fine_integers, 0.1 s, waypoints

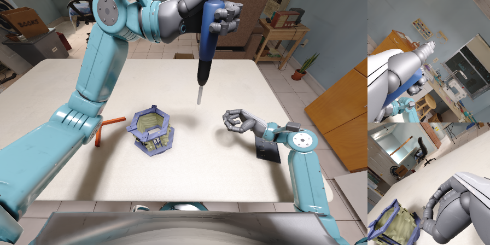R 418 -139 162, -11 97 -20, 99 9 -10, 0, tips 18 41 105, 19 54 106, 7 45 63. L 388 -80 459, -77 -63 2, -63 77 4, 0, tips 67 -94 80, 22 -46 81, 5 -42 78. Base. Head 0 55. Camera 167 0 526, 57 0 -82, 0 -100 0
41780,-13917,16192,-13198,-13318,-9674,0,1764,4119,10472,1898,5438,10636,687,4509,6288,38806,-7955,45904,5600,-14731,5086,0,6668,-9424,7990,2200,-4603,8082,476,-4181,7793,0,0,0,16,9615

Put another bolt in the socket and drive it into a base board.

42907,-7142,16175,-10317,-12294,-10698,68,1777,4244,10438,1894,5319,10591,684,4424,6332,38788,-7934,45963,5593,-14834,5100,0,6343,-9612,8009,2255,-4601,7649,476,-4344,7327,16,-33,0,54,9589
